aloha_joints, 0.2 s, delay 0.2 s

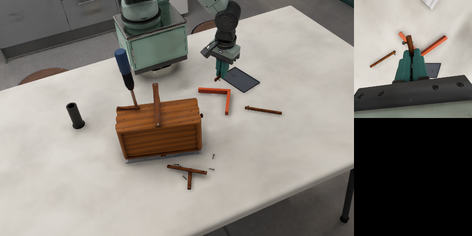R joints 6 41 36 113 -35 43 -67, 398 126 182, -7 -4 -100, -88 -48 8, 8. Camera 1240 -337 920, -67 22 -70, 39 92 -8
[0.103, 0.708, 0.626, 1.967, -0.604, 0.752, -1.172, 0.08]

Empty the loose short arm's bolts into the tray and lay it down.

[-0.098, 0.843, 0.633, 1.956, -0.804, 0.727, -1.309, 0.04]
